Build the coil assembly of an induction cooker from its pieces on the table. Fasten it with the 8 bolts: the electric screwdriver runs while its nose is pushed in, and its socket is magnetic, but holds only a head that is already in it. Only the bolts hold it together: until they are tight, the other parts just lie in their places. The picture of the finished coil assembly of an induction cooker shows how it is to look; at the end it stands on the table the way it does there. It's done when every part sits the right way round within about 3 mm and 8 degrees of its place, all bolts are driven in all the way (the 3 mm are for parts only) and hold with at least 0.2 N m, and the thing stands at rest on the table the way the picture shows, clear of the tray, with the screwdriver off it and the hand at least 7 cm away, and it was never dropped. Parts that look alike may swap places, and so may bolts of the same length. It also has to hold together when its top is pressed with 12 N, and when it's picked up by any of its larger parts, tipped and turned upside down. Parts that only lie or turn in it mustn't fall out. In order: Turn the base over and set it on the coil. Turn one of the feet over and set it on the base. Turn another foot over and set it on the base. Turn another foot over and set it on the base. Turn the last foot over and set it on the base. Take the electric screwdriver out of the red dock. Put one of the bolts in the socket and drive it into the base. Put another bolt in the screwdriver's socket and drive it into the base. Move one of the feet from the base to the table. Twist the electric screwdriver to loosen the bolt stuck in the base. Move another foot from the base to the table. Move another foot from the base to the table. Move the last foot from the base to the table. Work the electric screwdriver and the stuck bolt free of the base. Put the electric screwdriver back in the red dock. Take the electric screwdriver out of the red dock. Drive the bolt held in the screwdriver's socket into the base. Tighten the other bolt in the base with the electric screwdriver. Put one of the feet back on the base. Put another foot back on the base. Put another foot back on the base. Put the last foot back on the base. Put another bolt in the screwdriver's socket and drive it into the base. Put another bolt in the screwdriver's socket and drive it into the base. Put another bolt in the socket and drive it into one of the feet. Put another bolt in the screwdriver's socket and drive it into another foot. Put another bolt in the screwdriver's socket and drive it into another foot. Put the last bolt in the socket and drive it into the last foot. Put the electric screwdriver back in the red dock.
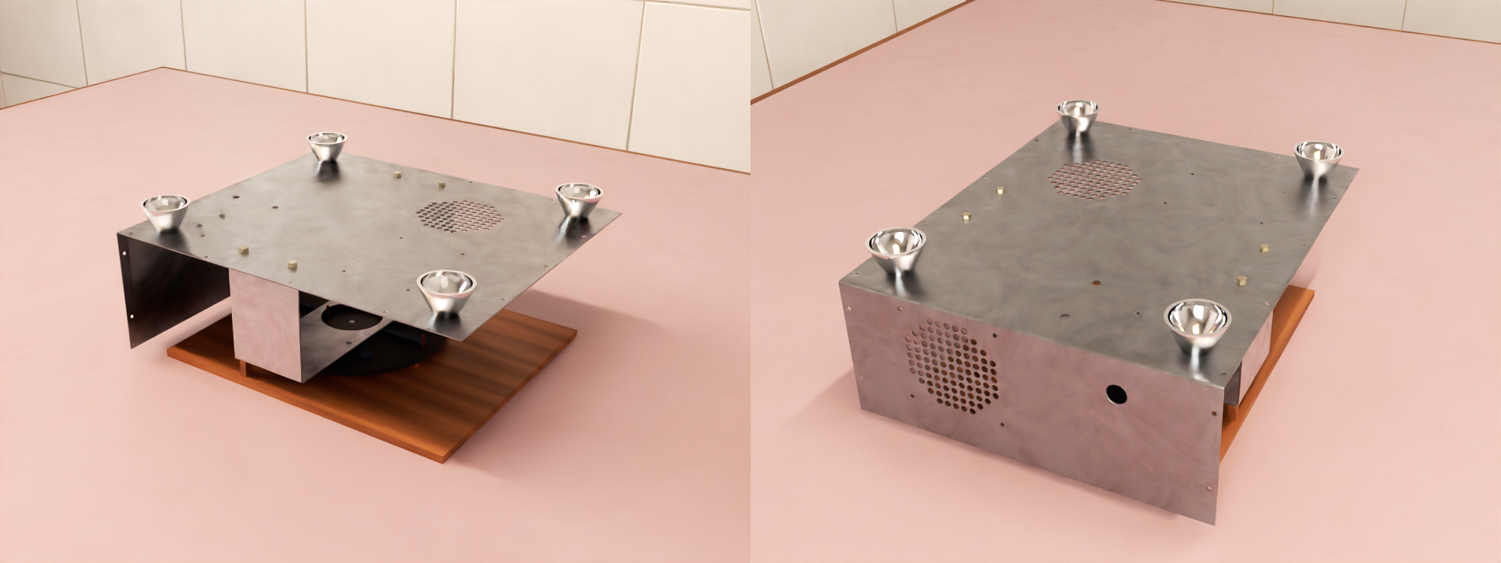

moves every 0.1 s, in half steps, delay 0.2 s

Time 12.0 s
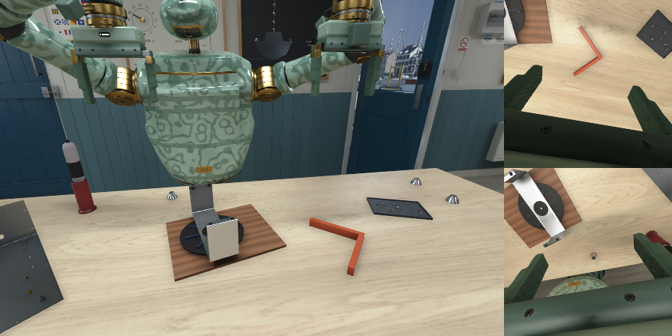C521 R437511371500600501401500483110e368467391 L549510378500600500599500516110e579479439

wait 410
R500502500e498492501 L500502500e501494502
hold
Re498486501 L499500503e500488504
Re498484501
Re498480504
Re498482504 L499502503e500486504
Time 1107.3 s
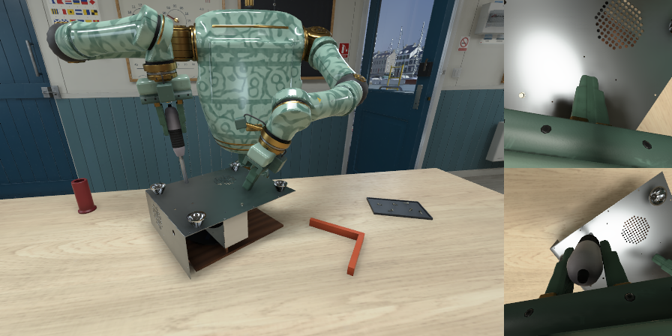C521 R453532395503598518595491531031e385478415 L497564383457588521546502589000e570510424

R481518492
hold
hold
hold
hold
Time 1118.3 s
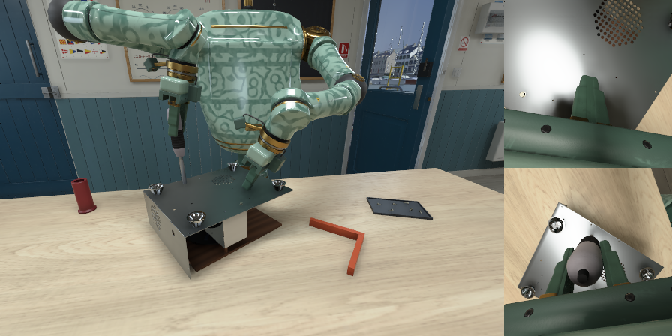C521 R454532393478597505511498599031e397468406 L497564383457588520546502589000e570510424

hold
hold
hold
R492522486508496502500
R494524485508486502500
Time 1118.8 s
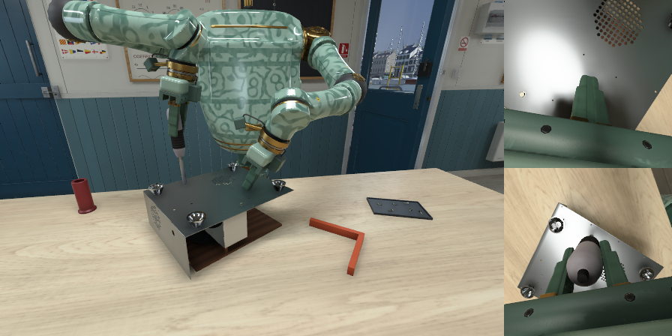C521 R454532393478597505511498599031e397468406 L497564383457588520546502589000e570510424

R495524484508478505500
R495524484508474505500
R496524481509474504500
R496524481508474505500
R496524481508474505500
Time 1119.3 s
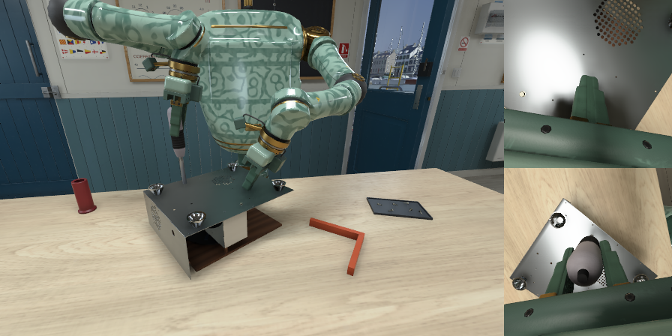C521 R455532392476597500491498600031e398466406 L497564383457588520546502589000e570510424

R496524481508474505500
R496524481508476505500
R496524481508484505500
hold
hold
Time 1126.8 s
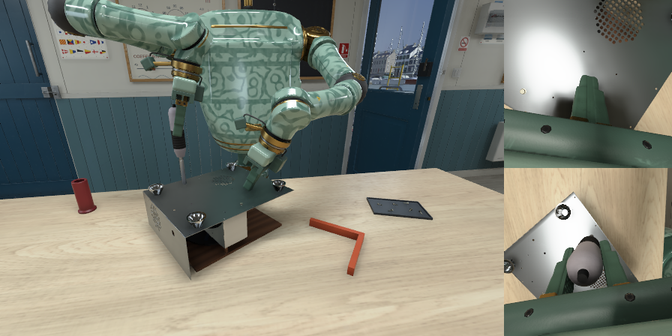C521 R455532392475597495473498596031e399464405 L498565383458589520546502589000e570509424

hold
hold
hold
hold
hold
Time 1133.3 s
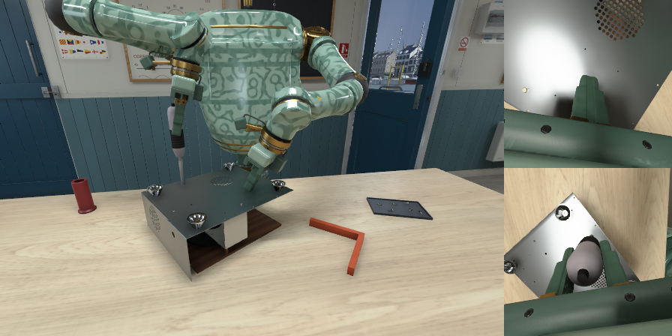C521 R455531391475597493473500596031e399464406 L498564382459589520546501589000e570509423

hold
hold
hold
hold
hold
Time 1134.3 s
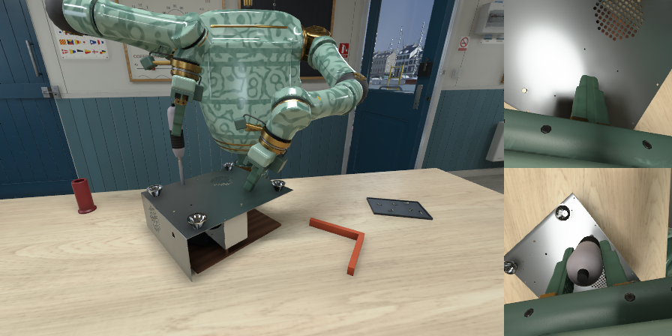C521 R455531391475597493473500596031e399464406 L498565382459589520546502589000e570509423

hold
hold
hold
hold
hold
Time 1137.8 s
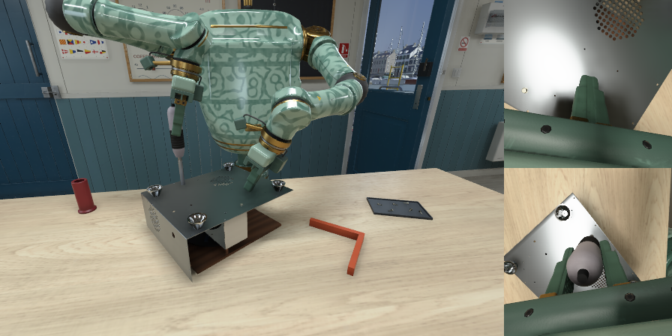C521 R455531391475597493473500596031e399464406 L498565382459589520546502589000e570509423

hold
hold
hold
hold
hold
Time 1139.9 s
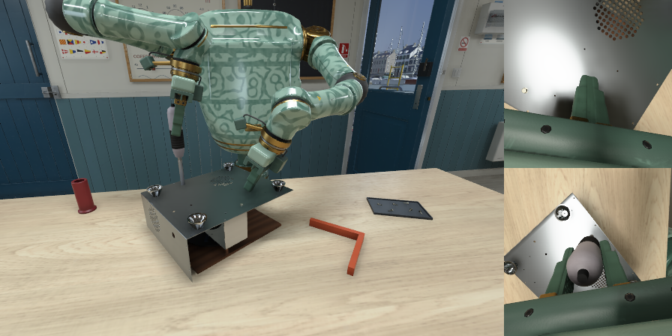C521 R455531391475597494473499596031e399464406 L498564382459589520546502589000e570509423

hold
hold
hold
hold
hold
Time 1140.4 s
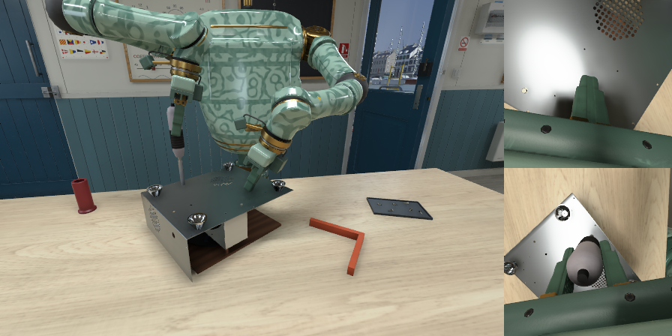C521 R455531391475597494473499596031e399463406 L498564382459589520546502589000e570509423

hold
hold
hold
hold
hold
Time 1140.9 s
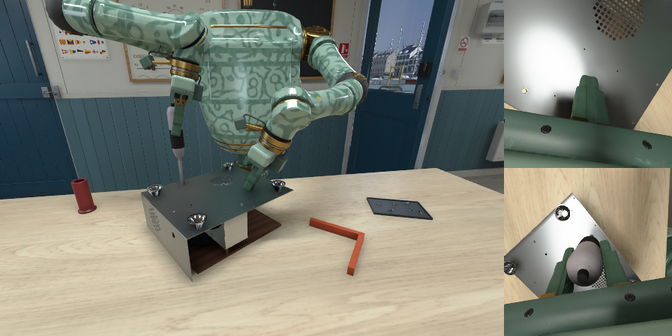C521 R455531391475597494473499596031e399464406 L498564382459589520546502589000e570509423

hold
hold
R505508497
R504508495509498499500
R504510495510498501500
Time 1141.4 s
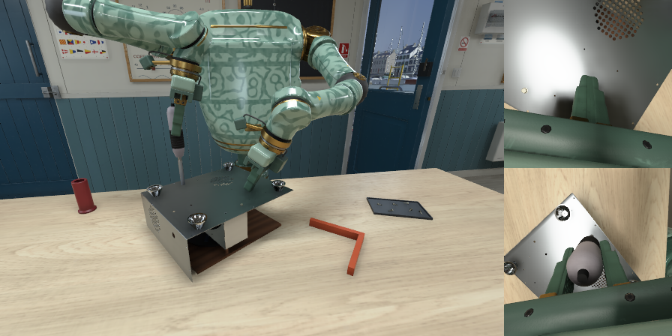C521 R455531391475597494473499596031e399464406 L498564382459589520546502589000e570509423

R504510495
R503512493
R503512493510500501500
R503512493
hold
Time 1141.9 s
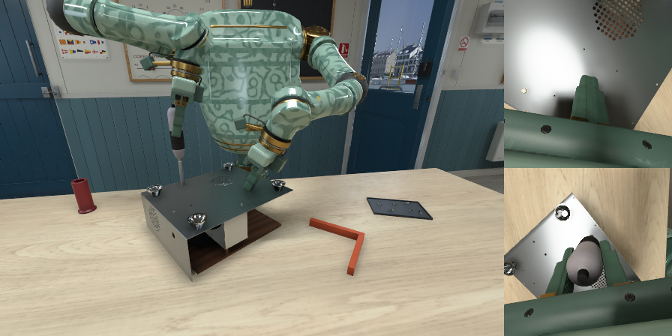C521 R455532390474597495473498596031e400464405 L498565382459589519546502589000e570509423

hold
hold
hold
R503512493510498501500
hold
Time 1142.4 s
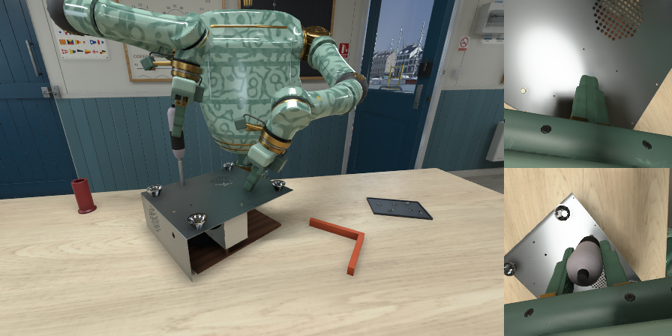C521 R455532390474596495474498596031e400464405 L498565382459589519546502589000e570509423

hold
hold
R503514493
hold
R504514491508498502500
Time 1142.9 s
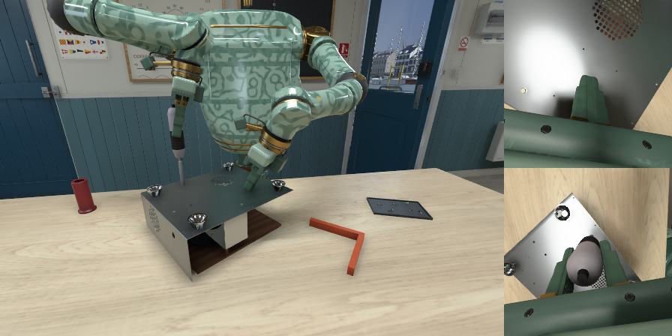C521 R455532390474596495473498596031e400464405 L498565382459589519546502589000e570509423

R504516491
R504516491
hold
R504516491
hold
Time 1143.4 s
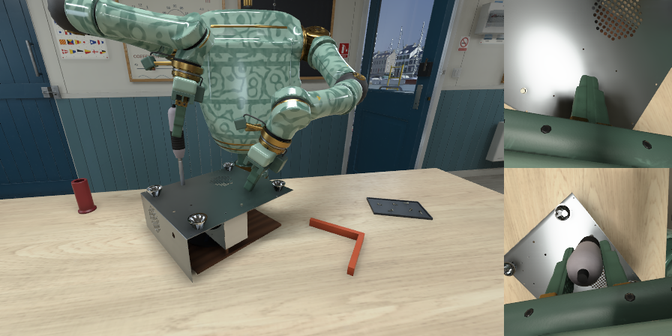C521 R455532390474596495473498596031e400464405 L498565382459589519546502589000e570509423

hold
hold
R504516491
hold
hold
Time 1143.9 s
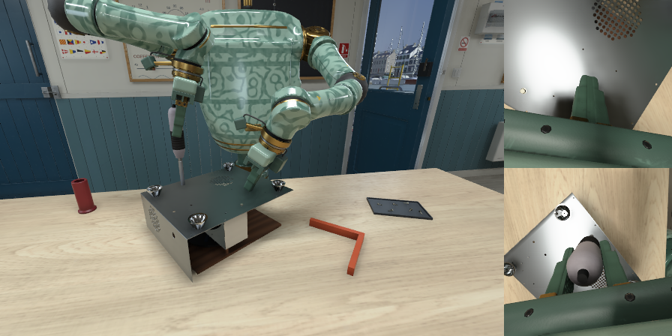C521 R455532390474596495473498596031e401464405 L498565382459589519546502589000e570509423

hold
hold
R503516489
R503518489508498502500
R504518488
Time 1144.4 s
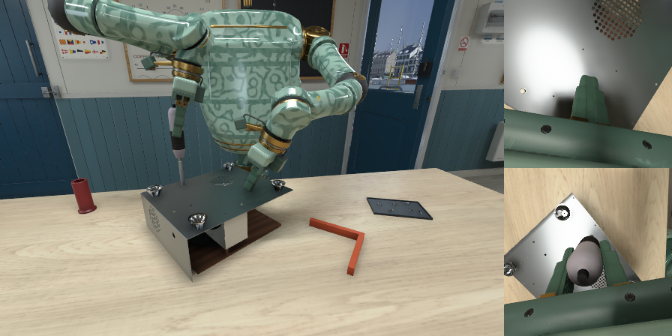C521 R455532390474596495473497596031e401464405 L498565382459589519546502589000e570509423

R504518488509500504500
hold
R503520486509498504500
hold
hold
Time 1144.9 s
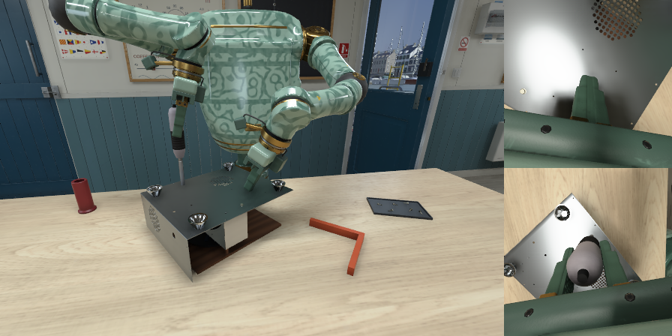C521 R456532390473596496474497596031e401463404 L498564382459589519546502589000e570509423

hold
hold
hold
hold
hold
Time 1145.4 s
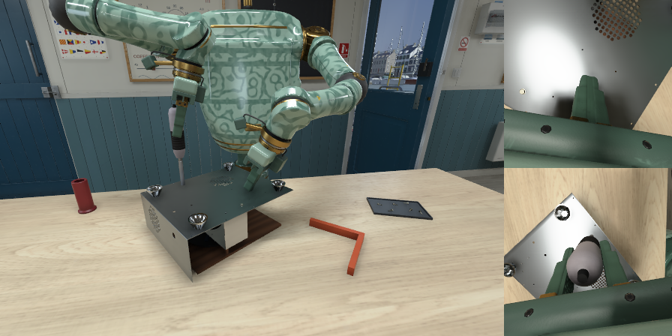C521 R456532390473596496474497596031e402463404 L498564382459589519546502589000e570509423

hold
hold
hold
hold
hold
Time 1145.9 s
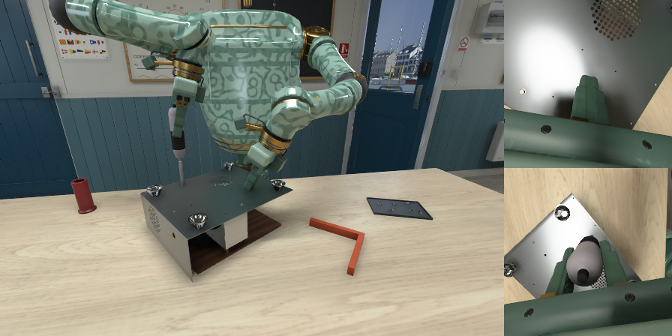C521 R456532390473596496474497596031e402463404 L498564382459589519546502589000e570509423

hold
hold
hold
hold
hold
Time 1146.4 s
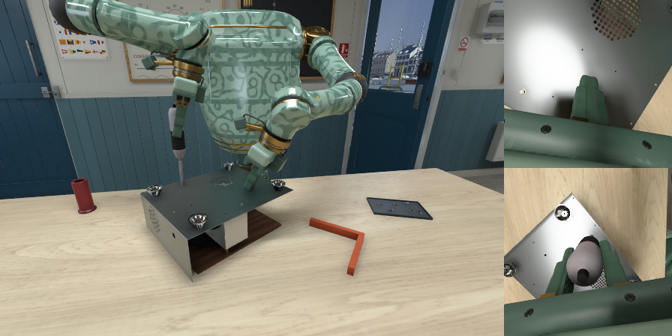C521 R456532390473596496474497596031e402463404 L498564382459589519546502589000e570509423

hold
hold
hold
hold
hold
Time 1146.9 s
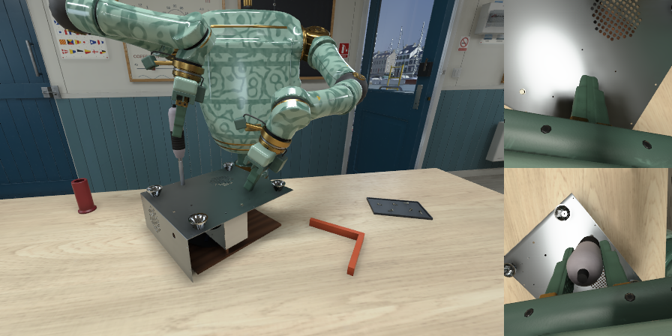C521 R456532390473596496474497596031e402463404 L498564382459589519546502589000e570509423

R503520489
hold
hold
hold
hold
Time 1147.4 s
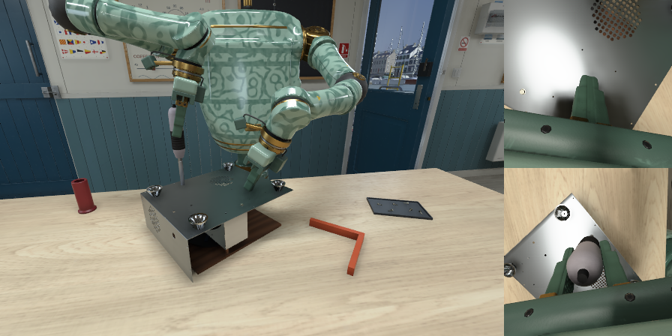C521 R456532390473596496474497596031e402463404 L498564382459589519546502589000e570509423

hold
hold
hold
hold
hold
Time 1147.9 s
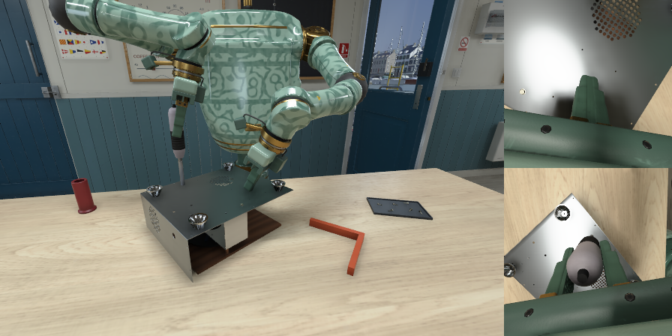C521 R456532390473596496474497596031e401463404 L498564382459589519546502589000e570509423

hold
hold
R503520489508498502500
R502518492505498501500
R499516494
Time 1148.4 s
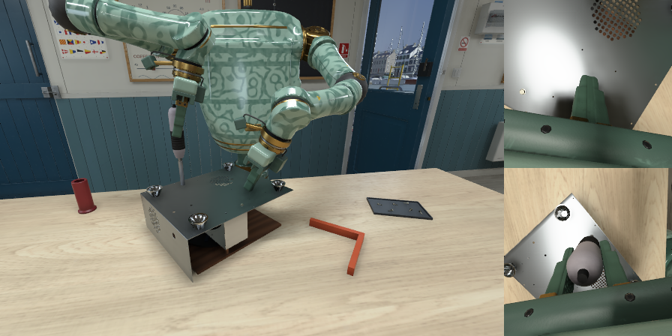C521 R455532390473596496474497596031e401463404 L498564382459589519546502589000e570509423

R499516494504498500500
R497514495503498501500
R497512495502498499500
R497512495
hold
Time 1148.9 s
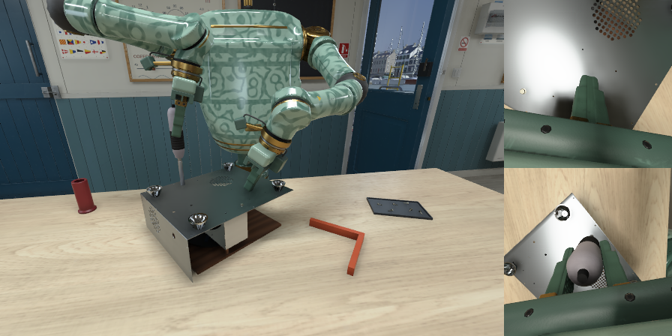C521 R455532390475597494473499596031e399464405 L498565382459589520546502589000e570509423

hold
hold
hold
hold
hold
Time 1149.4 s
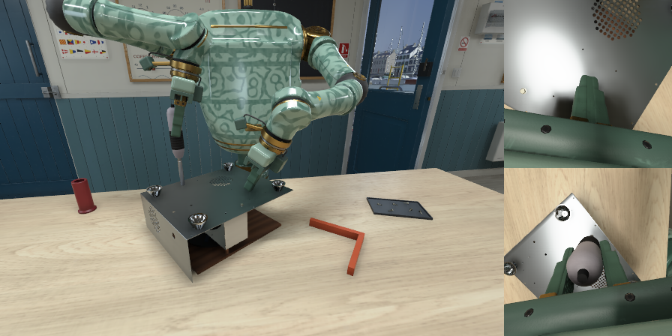C521 R455532390475597494473499596031e399464406 L498565382459589520546502589000e570509423

hold
hold
hold
hold
hold
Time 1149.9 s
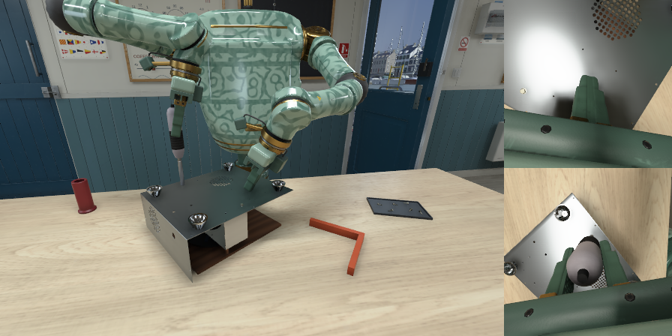C521 R455532390475597494473499596031e399464406 L498565382459589520546502589000e570509423

hold
R500510496503500501500
R500508496501500502500
R498506497
R499504498500500500500
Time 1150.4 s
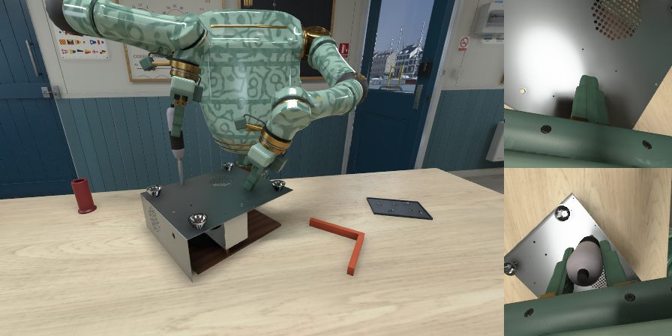C521 R455532391475597493473500596031e398464406 L498565382459589520546501589000e570509423

R497502499498500501500
R498502501498498501500
R499502498
R499504498500500500500
hold
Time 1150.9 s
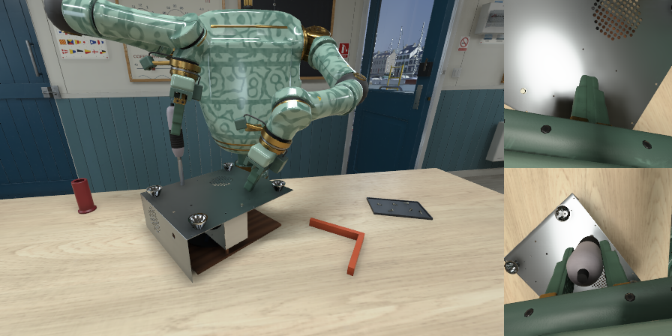C521 R454531392476597491473503596031e397463406 L498564382459589520546501589000e570509423

hold
hold
hold
hold
hold
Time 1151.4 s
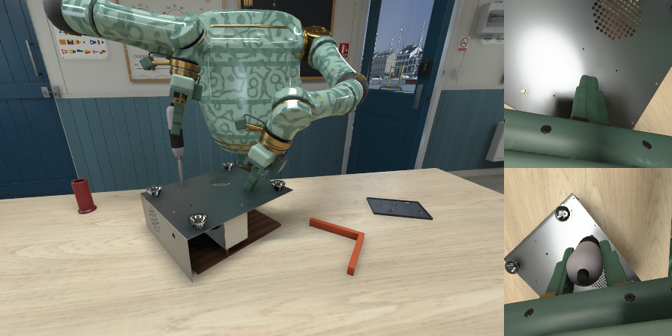C521 R454531392476597490473503596031e397464407 L498565382459589520546501589000e570509423

hold
hold
hold
R499502498
R499500498
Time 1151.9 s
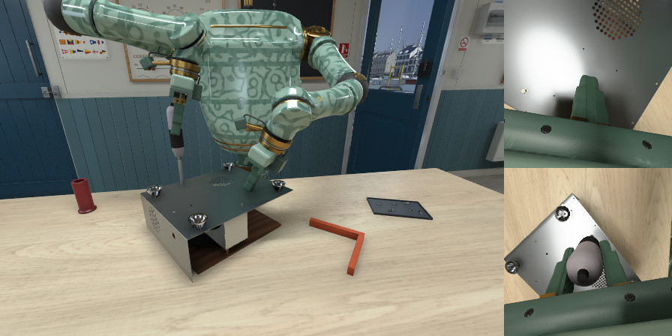C521 R454531392476597490473503596031e397464407 L498565382459589520546501589000e570509423

R498500501498500501500
R498500501
R498500501498500501500
hold
hold
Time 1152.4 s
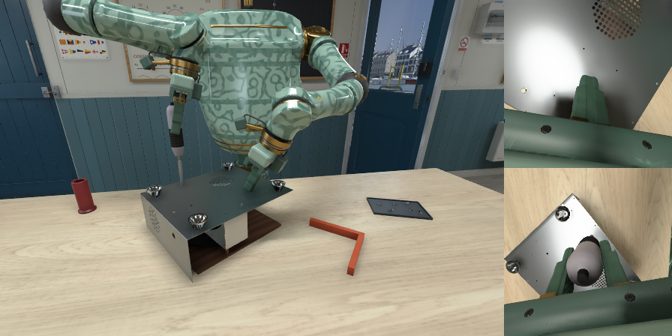C521 R454531392477597489473504596031e397463407 L499565382459589520546501589000e570509423

hold
hold
hold
hold
hold
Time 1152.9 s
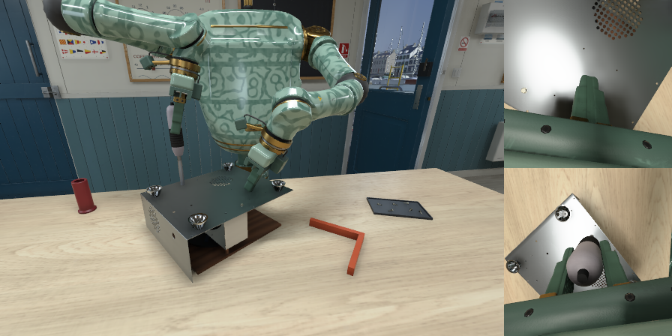C521 R454531392477597489473504596031e396463407 L499565382459589520546501589000e570509423

hold
hold
hold
hold
R498498501
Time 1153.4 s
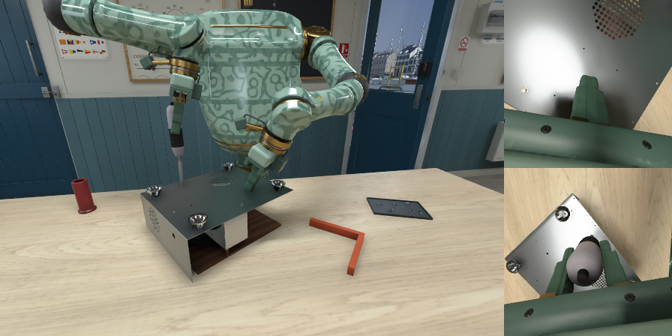C521 R454531392477597489473504596031e396463407 L499565382459589520546501589000e570509423

R500498500
hold
hold
R502496499
hold
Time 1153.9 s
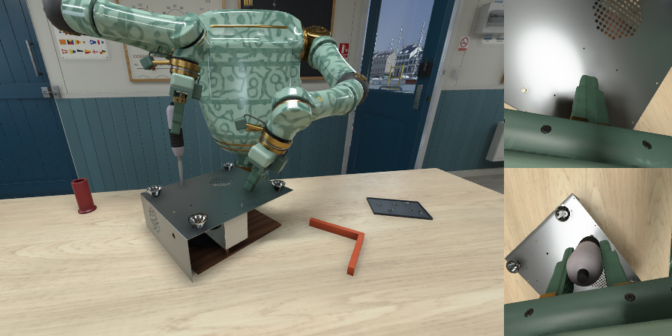C521 R454531392477597489473504596031e397463407 L499565382459589520546501589000e570509423

hold
hold
hold
hold
hold
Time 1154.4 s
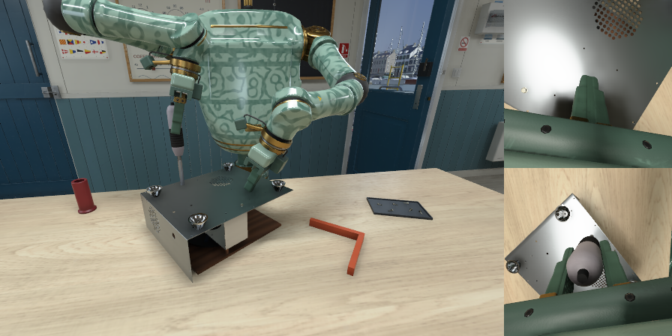C521 R454531392476597489473504596031e397463407 L499565382459589520546501589000e570509423

hold
hold
hold
hold
hold
